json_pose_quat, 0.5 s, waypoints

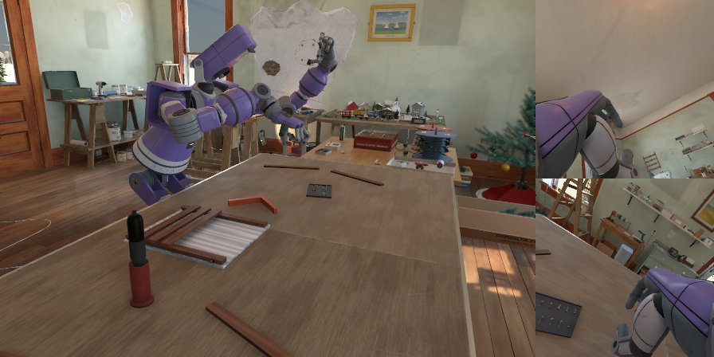R 585 -150 959, 16 6 -98, 99 -2 16, 14, tips 17 26 107, 17 67 108, 6 43 74, -10 40 66. L 559 157 1298, 8 -96 -27, -17 26 -95, 23, tips 16 -20 106, 17 -73 108, 6 -44 74, -10 -40 66. Base. Camera 1014 -1379 1237, -38 88 -29, 91 40 2
{"right": {"position": [0.585, -0.150, 0.959], "rotation": [0.034, 0.709, 0.700, 0.080], "gripper": 0.014, "thumb": [0.017, 0.026, 0.107], "index": [0.017, 0.067, 0.108], "middle": [0.006, 0.043, 0.074], "ring": [-0.010, 0.040, 0.066]}, "left": {"position": [0.559, 0.157, 1.298], "rotation": [0.020, 0.089, -0.792, 0.604], "gripper": 0.023, "thumb": [0.016, -0.020, 0.106], "index": [0.017, -0.073, 0.108], "middle": [0.006, -0.044, 0.074], "ring": [-0.010, -0.040, 0.066]}, "base": [0.000, 0.000, 0.000]}

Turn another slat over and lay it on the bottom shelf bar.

{"right": {"rotation": [0.034, 0.713, 0.696, 0.081], "gripper": 0.013, "thumb": [0.017, 0.026, 0.106], "index": [0.017, 0.067, 0.107]}, "left": {"rotation": [0.020, 0.090, -0.792, 0.603], "gripper": 0.022}, "base": [0.004, 0.007, 0.000]}
